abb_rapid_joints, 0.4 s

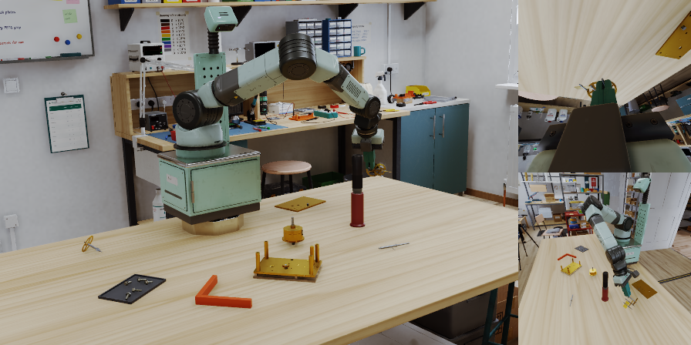R joints -24 62 57 98 132 -36 -32, 200 484 164, -23 31 -92, -80 -60 0, 3. Camera 1736 -913 624, -82 52 -23, 54 84 -4
MoveAbsJ [-23.8,62.3,56.7,97.8,132.4,-36.1,-32.1], vmax, fine, tool0;
g_MoveTo 2.9;

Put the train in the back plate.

MoveAbsJ [-18.6,58.0,55.1,95.7,132.2,-48.3,-36.7], vmax, fine, tool0;
g_MoveTo 0.1;
